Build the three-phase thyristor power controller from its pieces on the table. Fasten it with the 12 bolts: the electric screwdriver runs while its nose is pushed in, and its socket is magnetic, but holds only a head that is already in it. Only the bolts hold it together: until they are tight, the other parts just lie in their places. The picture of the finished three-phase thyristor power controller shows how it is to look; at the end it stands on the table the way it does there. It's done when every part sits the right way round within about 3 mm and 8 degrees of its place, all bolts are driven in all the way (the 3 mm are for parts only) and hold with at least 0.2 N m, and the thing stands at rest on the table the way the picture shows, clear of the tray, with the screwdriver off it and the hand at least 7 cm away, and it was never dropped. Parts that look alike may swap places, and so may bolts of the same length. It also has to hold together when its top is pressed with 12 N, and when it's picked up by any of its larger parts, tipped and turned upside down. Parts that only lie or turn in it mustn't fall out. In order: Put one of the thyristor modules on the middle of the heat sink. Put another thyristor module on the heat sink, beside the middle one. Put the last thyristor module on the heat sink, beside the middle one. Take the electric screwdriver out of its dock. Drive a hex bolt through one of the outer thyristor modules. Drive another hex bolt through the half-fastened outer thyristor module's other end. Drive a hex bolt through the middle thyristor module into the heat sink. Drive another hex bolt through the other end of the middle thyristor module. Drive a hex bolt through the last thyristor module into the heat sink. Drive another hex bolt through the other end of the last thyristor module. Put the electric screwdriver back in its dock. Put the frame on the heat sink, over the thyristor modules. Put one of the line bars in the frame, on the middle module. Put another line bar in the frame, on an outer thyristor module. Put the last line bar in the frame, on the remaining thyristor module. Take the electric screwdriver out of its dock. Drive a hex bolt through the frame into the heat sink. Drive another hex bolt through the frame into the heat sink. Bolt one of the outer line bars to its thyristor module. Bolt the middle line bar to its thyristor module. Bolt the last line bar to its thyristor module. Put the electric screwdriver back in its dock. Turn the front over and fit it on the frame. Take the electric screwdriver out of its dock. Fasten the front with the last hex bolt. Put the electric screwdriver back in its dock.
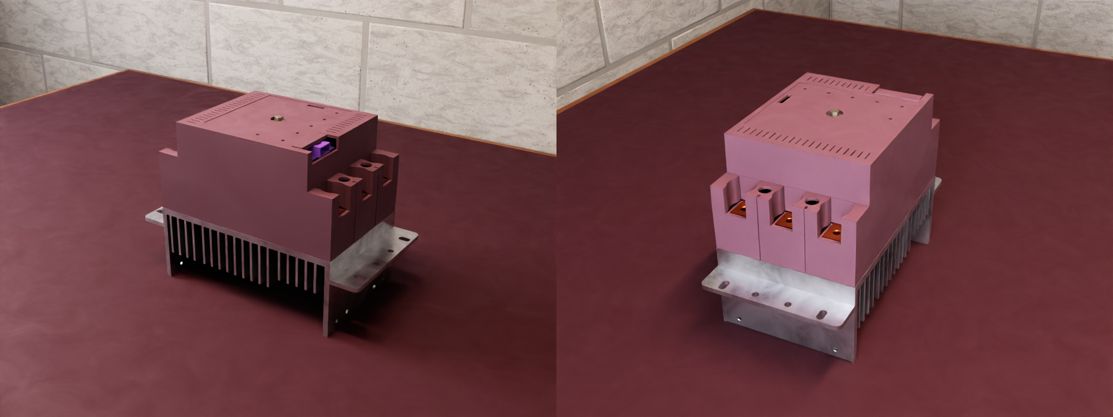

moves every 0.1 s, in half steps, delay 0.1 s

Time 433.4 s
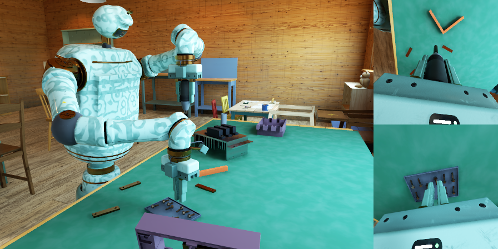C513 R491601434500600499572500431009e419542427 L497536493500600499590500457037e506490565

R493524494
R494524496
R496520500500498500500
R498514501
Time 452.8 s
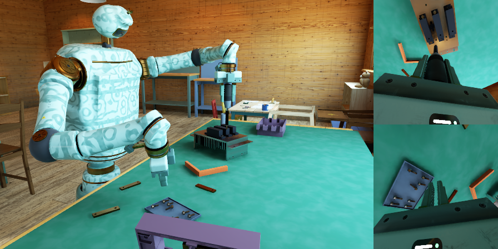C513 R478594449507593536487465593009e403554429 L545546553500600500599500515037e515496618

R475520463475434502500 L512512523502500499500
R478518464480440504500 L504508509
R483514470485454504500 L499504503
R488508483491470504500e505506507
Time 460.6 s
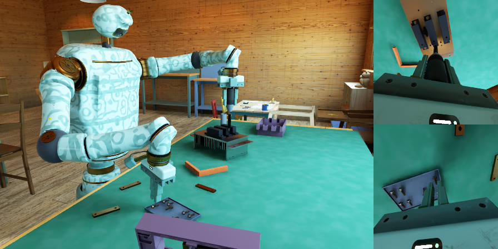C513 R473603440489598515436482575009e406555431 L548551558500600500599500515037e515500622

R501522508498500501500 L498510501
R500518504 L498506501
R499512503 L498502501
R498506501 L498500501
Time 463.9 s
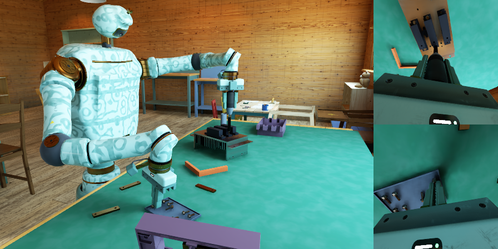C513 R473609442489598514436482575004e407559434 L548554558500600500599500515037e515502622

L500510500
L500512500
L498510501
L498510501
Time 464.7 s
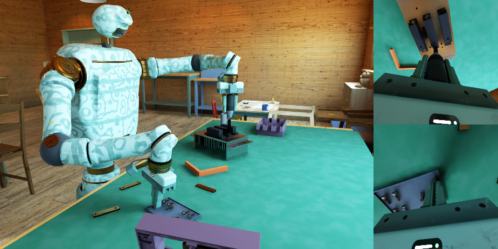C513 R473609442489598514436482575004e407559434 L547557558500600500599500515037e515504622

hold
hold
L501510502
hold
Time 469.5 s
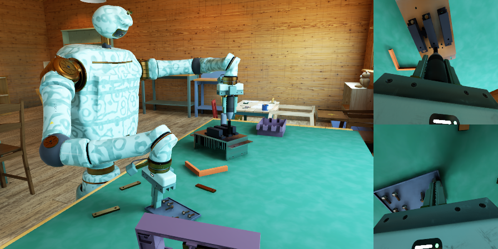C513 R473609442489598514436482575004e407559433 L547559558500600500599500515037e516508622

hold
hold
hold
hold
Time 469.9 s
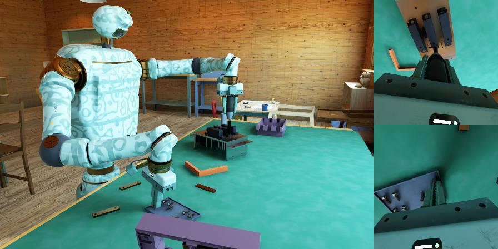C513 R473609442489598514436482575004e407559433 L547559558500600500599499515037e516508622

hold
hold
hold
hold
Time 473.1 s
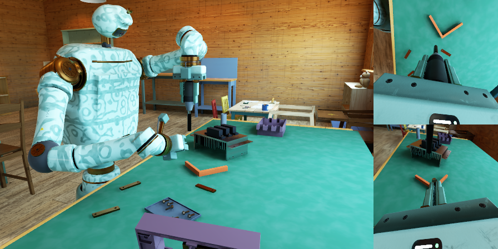C513 R497574480552532579585471456004e396565437 L499537496499600500592501460037e508492568

R520486537536512517500 L492494492
R519492533522508510500
R515498524
R508500514503500501500
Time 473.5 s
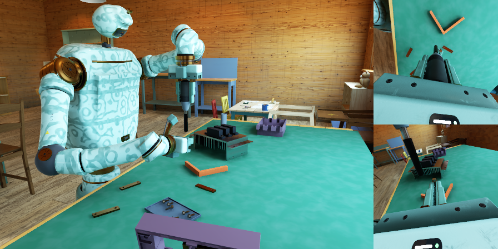C513 R502571488557517580582498443004e398569442 L497536493500600500590500457037e506492565

R503500507
L500498500
hold
hold
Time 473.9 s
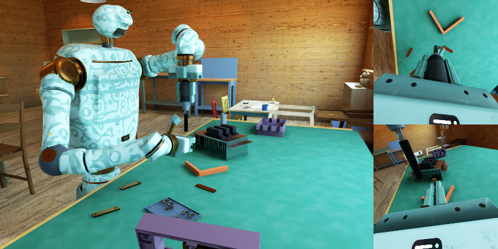C513 R503571490557516581582500442004e400570443 L497536493500600499590500457037e506492565

hold
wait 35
L500498500500504500500
L507498495500510500500
L513500490500518500500
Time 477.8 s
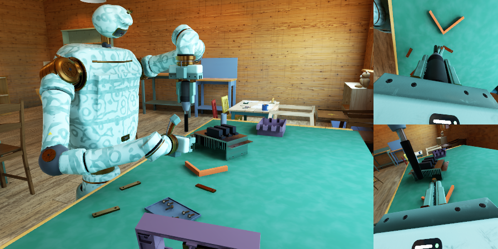C513 R503571490557516581582500442004e400570443 L497537493499600500589500455037e506492565

L522500484500528500500
L522502484499530498500
L513502490499520498500
L507502497499510498500
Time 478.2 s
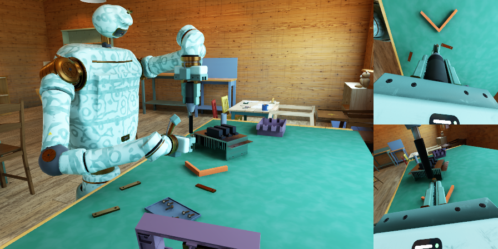C513 R503571490557516581582500442004e400570443 L502537490500600500579500439037e505495561

hold
L498498501
hold
L498498501
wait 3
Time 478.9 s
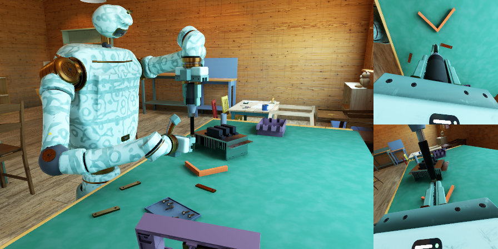C513 R503571490557516581582500442004e400570443 L502538490500600500578500437037e505496561

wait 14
L498498501
L498500501
L498504501
L501504502500502500500
L501502502500510500500
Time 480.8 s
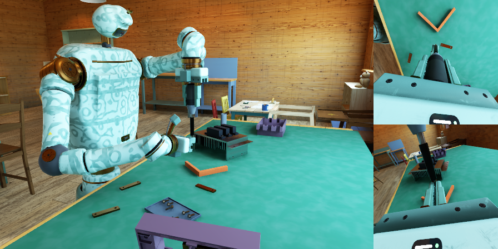C513 R503571490557517581582500443004e400570443 L502539490500600500578500437037e505497561

L499502503502516499500
L498502501500524500500
L498500501500530500500
L498500501500532500500
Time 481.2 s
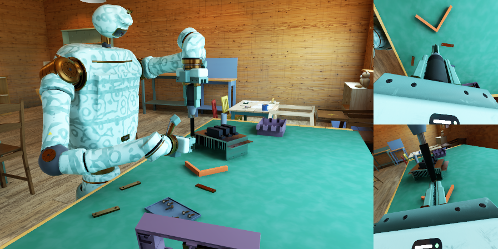C513 R503571490557517581582500442004e400570443 L502540490500600500567500426037e505498561

L496500502500532500500
L496498502500524500500
L498498501501516502500
L498498501501510502500
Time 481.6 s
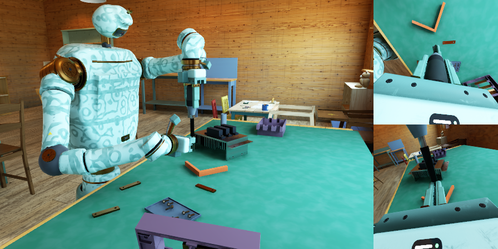C513 R503571490557516581582499443004e400570443 L502540490500600500551500414037e505501560

hold
hold
hold
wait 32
R500498500500500500514
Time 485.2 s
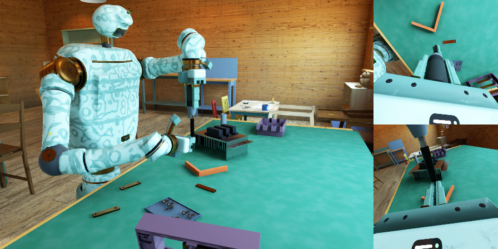C513 R503571490557516581582499443004e400570443 L502540490500600500548500412037e505501560

R500498500500500500510
hold
R495500498
R492498492
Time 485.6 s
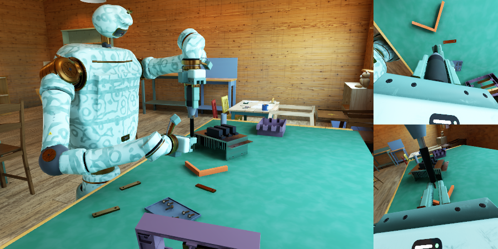C513 R503571490557516581582499443014e400570443 L502540490500600500548500412037e505501560

R490500482501502508500
R486504473503506518500
R486508462506510534500 L503496507
R488514457509514551496 L508494518
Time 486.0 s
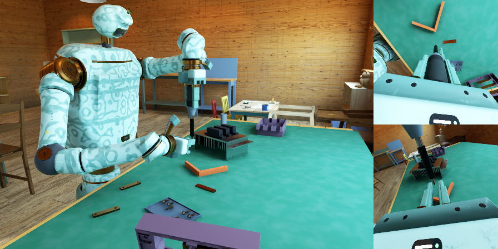C513 R501571486557519580580506441014e397568440 L502540490500600500548500412037e505501560

R492518456511520561500 L514494538
R494522455513526566500 L523496560
R494522455511530567500 L529496577
R494522455511534567500 L534494590
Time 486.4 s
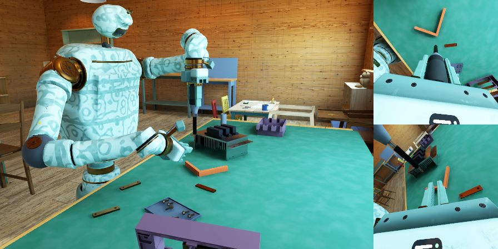C513 R499575476556538574560543433009e396557430 L506540498500600500548500412037e510501568

R494522455512540564500 L537492595e529506588
R493522453511542561500 L537492595
R492522451510544559500 L534496594
R491522449509548557500 L534496594
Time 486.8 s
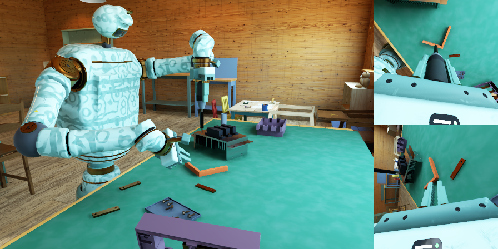C513 R497581466552558563511568428009e396547424 L514539518500600500548500412037e517503588

R492522451508552555500 L535498596
R493522453508554553500 L535498598
R493522453506556550500 L535498598
R490520452503560547500 L537500597e488514584
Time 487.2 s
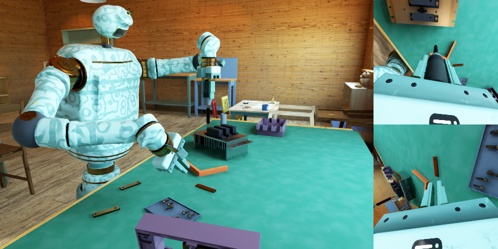C513 R496586455545575549455566440009e399540421 L522539538500600500548500412037e518503608

R490518452501562543500 L537502595
R492518451501564539500 L538506593
R492518451501566537500 L537512591
R492518451497568534500 L537516591
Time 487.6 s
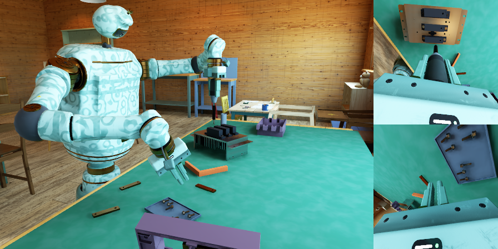C513 R494591444536588531415545474009e402536419 L531540559500600500548500412037e514507626

R492518451496570530500 L534518585
R490518452494572527500 L529518579
R489518450491572524500 L523518564
R490518452489570520500 L517518545
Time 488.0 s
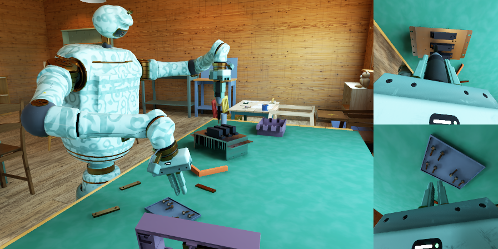C513 R492595433526596512405522523009e406533420 L539545578500600500548500412037e508511640

R495512463490554513500 L508514525
R496506480493532505500 L501506508
R497502488496518502500
R495502489496514502500 L498498501
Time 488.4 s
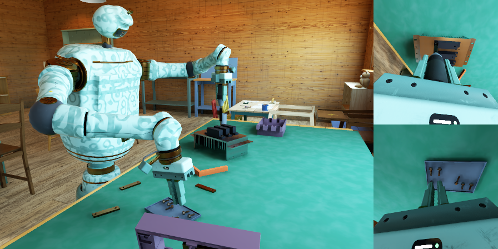C513 R491598425517599497420515557009e410532420 L541548584500600500548500412037e506513644

R496502491496514502500 L498500501
R500502496497514503500e512490502 L498500501
R502504499497514503500e524450496 L498500501
R500504500499512503500e534412494
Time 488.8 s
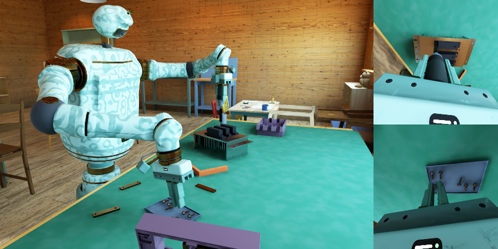C513 R491599423515599493426515566009e412531421 L541549584500600500548500412037e506514644

R498502494498510501500e542394502
R492498486496512502500e542400512
R490498482496512502500e538424517 Le501506497
R494498487498508501500e526452515
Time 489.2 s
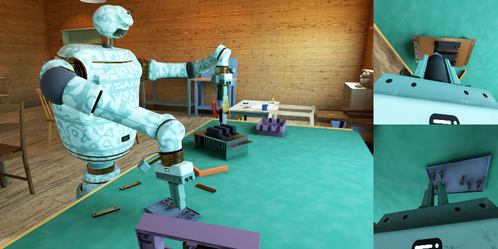C513 R491600422513599490432516572009e420511421 L541549584500600500548500412037e506514644

R495500493 L500498500
hold
hold
hold
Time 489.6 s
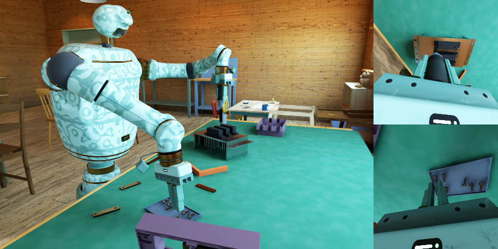C513 R490599420512599489435516574009e423505423 L541549584500600500548500412037e506515644

hold
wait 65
R500504500 L498500501
R501510502498502501500 L498502501
R505516502 L500506500
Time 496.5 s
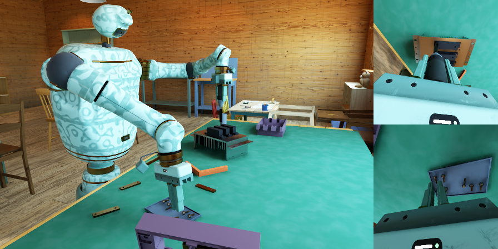C513 R490600420512599489435516574009e424505423 L541549584500600500548500412037e506515644

R510520502 L502510499
R510524502 L501512497
R509526501498500501500 L499512498
R506522499e508524503 L498508501
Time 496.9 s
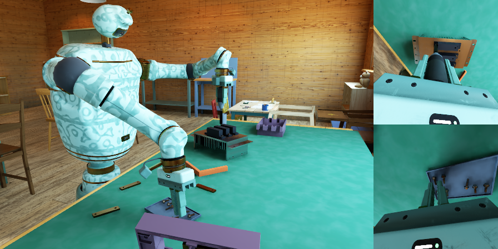C513 R492605421511599488436516575009e427508424 L542552584500600500548500412037e506516644

R503514497 L499504503
R498508496 L498500501
R499502498 L497498499
hold
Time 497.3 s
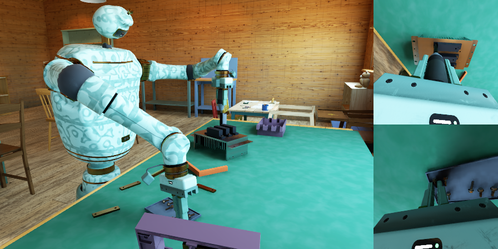C513 R493609420511599487435517575009e428512425 L542554584500600500548500412037e506517644

R498500501
R498500501500500500491 L500498500
hold
hold
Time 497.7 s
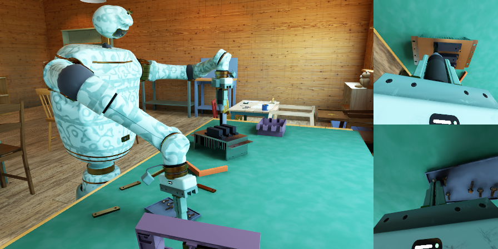C513 R493609420511599487435517575003e428512425 L542554584500600500548500412037e506518644

hold
L498496501
hold
hold
